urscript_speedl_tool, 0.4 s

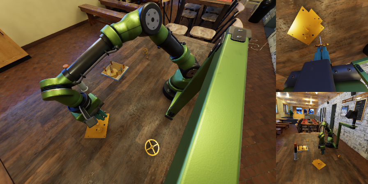R -162 411 140, 22 97 1, 58 -14 80, 7. Camera 534, 0 83 55, 100 0 0

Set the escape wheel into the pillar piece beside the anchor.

speedl(in_tool([0.160, 0.157, -0.024, -0.08, -0.42, 0.41]), a=5)
rq_move(254)
